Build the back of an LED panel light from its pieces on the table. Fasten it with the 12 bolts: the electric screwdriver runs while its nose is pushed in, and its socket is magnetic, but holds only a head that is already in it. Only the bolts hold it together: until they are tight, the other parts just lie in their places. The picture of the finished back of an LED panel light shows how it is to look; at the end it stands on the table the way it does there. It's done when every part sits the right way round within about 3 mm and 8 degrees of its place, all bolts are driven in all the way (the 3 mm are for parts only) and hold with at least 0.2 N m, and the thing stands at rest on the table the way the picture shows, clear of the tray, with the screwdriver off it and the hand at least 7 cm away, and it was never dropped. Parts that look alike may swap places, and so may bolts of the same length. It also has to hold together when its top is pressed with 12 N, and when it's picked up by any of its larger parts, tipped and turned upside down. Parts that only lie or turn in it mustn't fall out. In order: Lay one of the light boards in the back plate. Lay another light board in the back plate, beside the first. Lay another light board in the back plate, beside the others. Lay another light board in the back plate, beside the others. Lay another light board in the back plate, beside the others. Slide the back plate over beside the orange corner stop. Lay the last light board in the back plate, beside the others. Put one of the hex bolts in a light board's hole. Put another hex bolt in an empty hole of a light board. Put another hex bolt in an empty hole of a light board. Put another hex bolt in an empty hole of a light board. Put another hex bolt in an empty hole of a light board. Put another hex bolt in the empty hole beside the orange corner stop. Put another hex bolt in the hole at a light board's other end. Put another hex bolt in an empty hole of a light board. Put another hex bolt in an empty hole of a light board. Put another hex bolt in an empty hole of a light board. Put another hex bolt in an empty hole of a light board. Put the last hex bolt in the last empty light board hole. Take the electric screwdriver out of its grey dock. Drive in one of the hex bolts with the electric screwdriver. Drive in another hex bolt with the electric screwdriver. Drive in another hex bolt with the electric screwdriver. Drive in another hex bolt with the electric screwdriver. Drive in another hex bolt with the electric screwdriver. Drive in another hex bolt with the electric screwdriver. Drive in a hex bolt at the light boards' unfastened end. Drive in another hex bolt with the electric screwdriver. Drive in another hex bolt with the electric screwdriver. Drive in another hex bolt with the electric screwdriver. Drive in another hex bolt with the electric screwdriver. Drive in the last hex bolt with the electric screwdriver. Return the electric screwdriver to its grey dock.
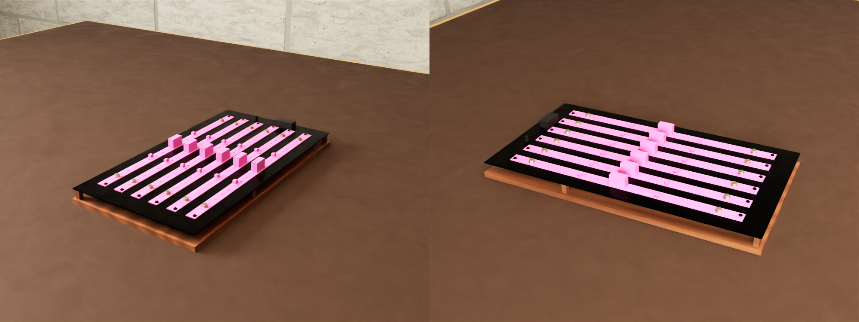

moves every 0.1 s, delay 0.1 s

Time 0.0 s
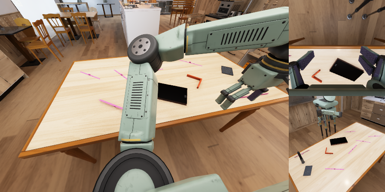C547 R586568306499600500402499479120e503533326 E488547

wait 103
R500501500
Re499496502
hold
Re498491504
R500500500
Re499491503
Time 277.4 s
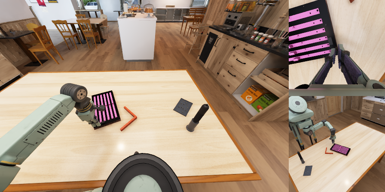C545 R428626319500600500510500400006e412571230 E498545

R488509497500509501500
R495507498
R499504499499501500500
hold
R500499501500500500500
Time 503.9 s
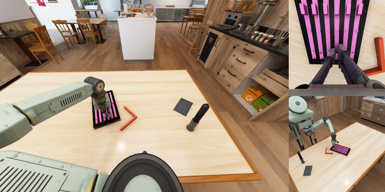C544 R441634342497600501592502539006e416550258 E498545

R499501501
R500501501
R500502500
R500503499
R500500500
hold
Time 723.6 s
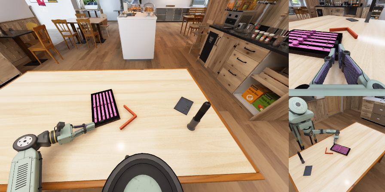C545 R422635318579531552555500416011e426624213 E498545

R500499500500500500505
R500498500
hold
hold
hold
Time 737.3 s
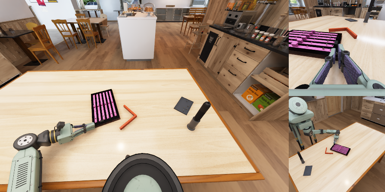C545 R422635318581531551553500415006e426624214 E498545

hold
hold
hold
hold
hold
hold
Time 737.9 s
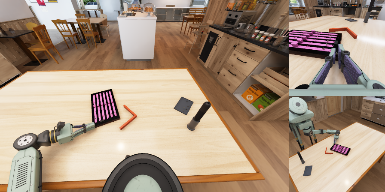C545 R422635318581531551553500415006e426624214 E498545

hold
hold
hold
hold
hold
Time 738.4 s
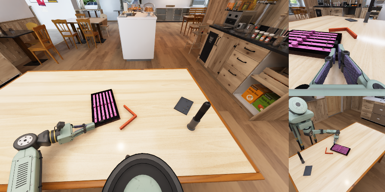C545 R422635318581531551553500415006e426624214 E498545

hold
hold
hold
hold
hold
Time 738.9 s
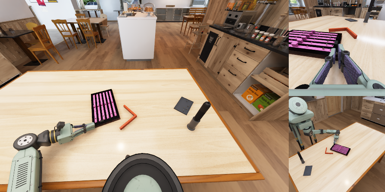C545 R422635318581531551553500415006e426624214 E498545

hold
hold
hold
hold
hold
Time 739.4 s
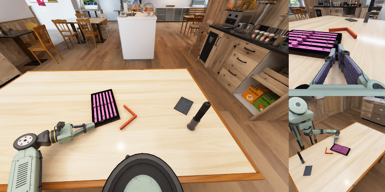C545 R422635318581531551553500415006e426624214 E498545

R500500500499500501500
R501498500498500503500
R502495500496500507500
R503490500492500513500
R504486502488499518500
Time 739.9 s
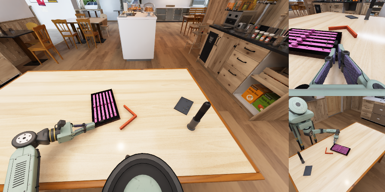C545 R423633318577543548553500415006e424618213 E498545

R505484506486497522500
R506485513485494522500
R506488524485487519500
R505491535487481515500
R506491544488477512500
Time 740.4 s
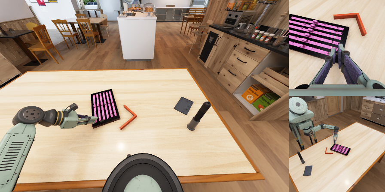C545 R426626328546578542568499427006e415593216 E498545

R506491548488474509500
R505494550488473508500
R502498550488473507500
R502500552487472506500
R502502551486472504500
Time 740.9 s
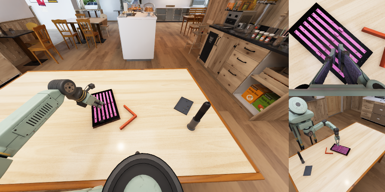C545 R428624355514592535594498467006e410568244 E498545

R501504549486472502500
R500506550486472501500
R500509552486473500500
R500512551486474499500
R501512546488476498500
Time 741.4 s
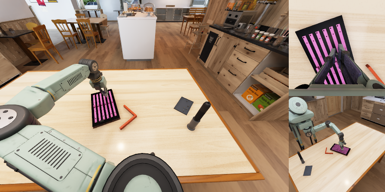C545 R429627382501599513599497517006e421561285 E498545

R502511537490480498500
R502509524493486498500
R501508512497492499500
R500505504499496499500
hold
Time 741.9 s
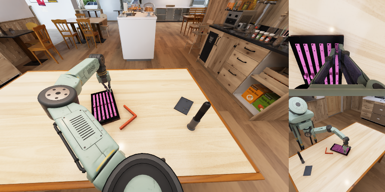C545 R430631394503600502592497539006e431566303 E498545

hold
hold
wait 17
R500502500
R500504500500500501500
R500504501
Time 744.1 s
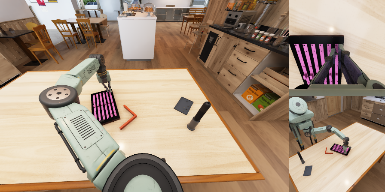C545 R430631394503600502592497539006e431566303 E498545

R501503501
R501502501
R501502500
hold
hold
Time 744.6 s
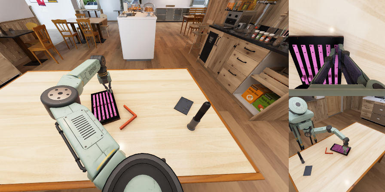C545 R430633394502600502592497539006e431566303 E498545

hold
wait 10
R500501500499500499500
R500501500498500499500
hold
hold
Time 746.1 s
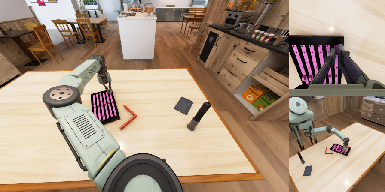C545 R430633394503600500592497539006e432567304 E498545

R500500500
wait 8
R500501500
hold
R500502500
hold
R500502500
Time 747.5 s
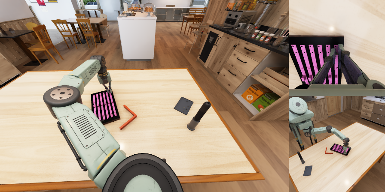C545 R430634394503600500592497539006e432567304 E498545

hold
R500502500
hold
R501501500
R501501500
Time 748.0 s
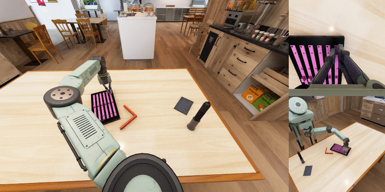C545 R430634394503600500592497539006e432567304 E498545

hold
hold
R500500500
hold
hold
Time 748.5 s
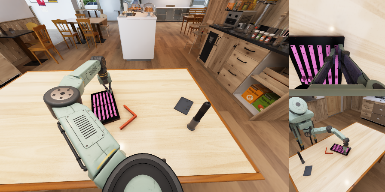C545 R430634394503600500592497539006e432567304 E498545

hold
hold
hold
hold
hold
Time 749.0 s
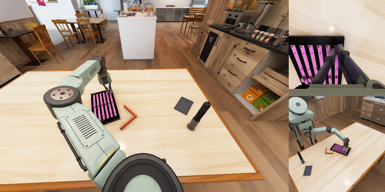C545 R430634394503600500592497539006e432567304 E498545

R500500500500500500505
R500500500500500500503
hold
hold
hold
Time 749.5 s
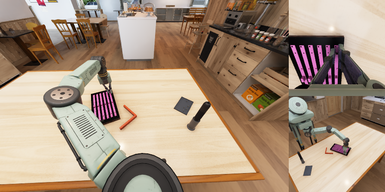C545 R430634394503600500592497539008e432567304 E498545

R500500500
R500500500500500500503
hold
hold
hold
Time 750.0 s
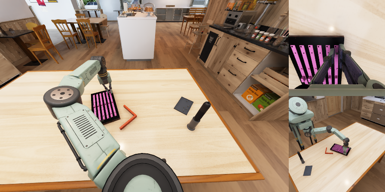C545 R430634394503600500592497539011e432567304 E498545

hold
hold
hold
hold
hold
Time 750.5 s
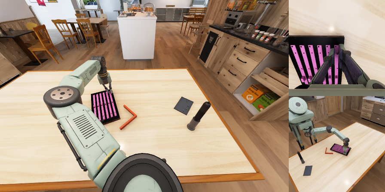C545 R430634394503600500592497539011e432567304 E498545

hold
hold
hold
hold
hold
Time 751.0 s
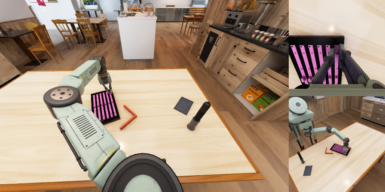C545 R430634394503600500592497539011e432567304 E498545

hold
hold
hold
hold
hold
hold
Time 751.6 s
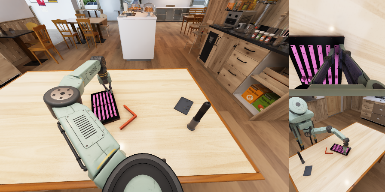C545 R430634394503600500592497539011e432567304 E498545

hold
hold
hold
hold
hold
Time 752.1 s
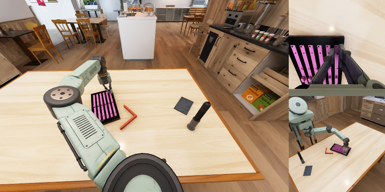C545 R430634394503600500592497539011e432567304 E498545

hold
hold
hold
hold
hold
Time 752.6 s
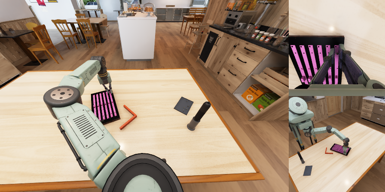C545 R430634394503600500592497539011e432567304 E498545

hold
hold
hold
hold
hold
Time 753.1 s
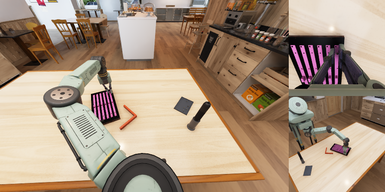C545 R430634394503600500592497539011e432567304 E498545

hold
hold
hold
hold
hold
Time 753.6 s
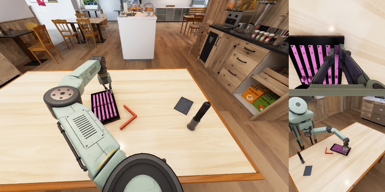C545 R430634394503600500592497539011e432567304 E498545

hold
hold
hold
R500499500
R501496500
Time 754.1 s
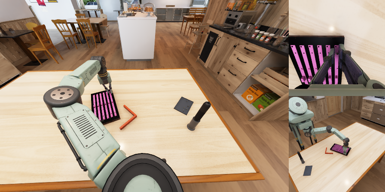C545 R430634394503600500592497539011e432567304 E498545

R504494499500501500507
R513492497500503500500
R524490496500506500500
R536489495500510500500
R543490494500512500500
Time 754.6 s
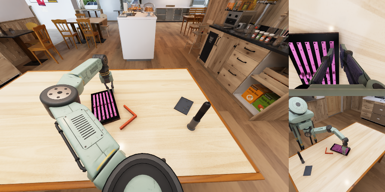C545 R438630393503600500594497533018e432563303 E498545

R548493494500513500500
R549494494500513500500
R547494493499512500500
R544493492499512500500
R544493492500513500500
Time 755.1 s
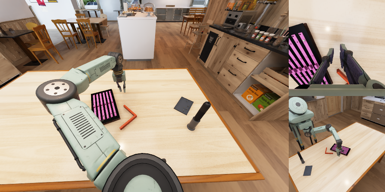C545 R463626389502600499600498510018e434559304 E498545

R544493492500513500500
R547494492500514500500
R548495493500514500500
R550495494500513500500
R551496494499513499500
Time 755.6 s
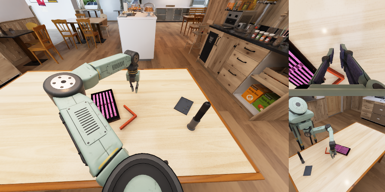C545 R488623385501600500599499485018e441556310 E498545

R551498494499513499500
R549500494500513500500
R548501494501513500500
R547502494500513500500
R547504493500513500500
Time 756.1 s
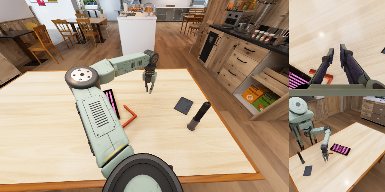C545 R514622381500600499592499461018e453556319 E498545

R546506493500513500500
R547507492500513499500
R547507492500512499500
R548507492501512500500
R550507492501513500500
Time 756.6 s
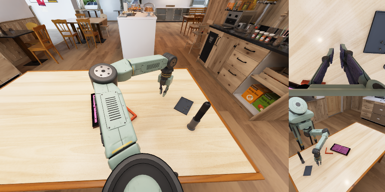C545 R540626377500600499580499440018e468558328 E498545

R548508493500513500500
R545509494500513500500
R544510494501513500500
R546511493501513499500
R546510493501512499500
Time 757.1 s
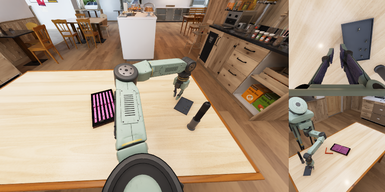C545 R565631374500600500563500422018e488563334 E498545

R539509494500510500500
R529508495500508500500
R518506497501505499500
R508502498
hold
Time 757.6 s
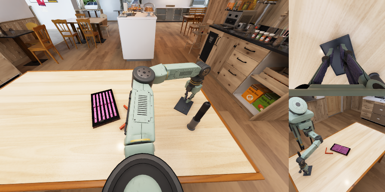C545 R581635371500600500551500414018e499566335 E498545

R500500500500500500500
hold
hold
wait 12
R500500500500501500492
R500502501500506500500
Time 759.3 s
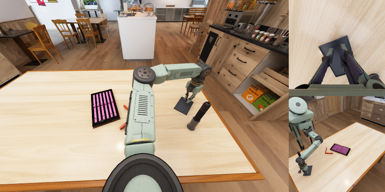C545 R581635371500600500551500414018e499566335 E498545

R500504502500509500500
R501506501500506500500
R501506501
R500505501
R500504501
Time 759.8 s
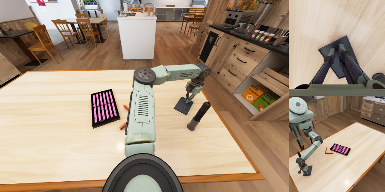C545 R582637372500600500543500410010e500568335 E498545

R500503500
R500502500
R500501500
R500501500500500500497
hold
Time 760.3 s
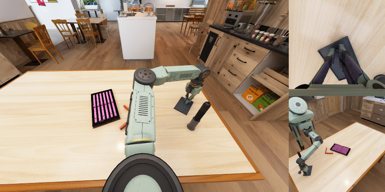C545 R582638372500600500543500410010e500568335 E498545

hold
hold
hold
R500500500500500500497
hold
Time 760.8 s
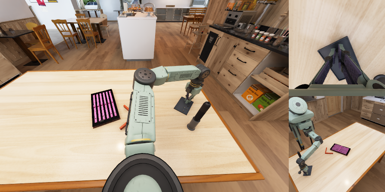C545 R582638372500600500543500410007e500568336 E498545

hold
hold
hold
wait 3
R500498500
R498495500
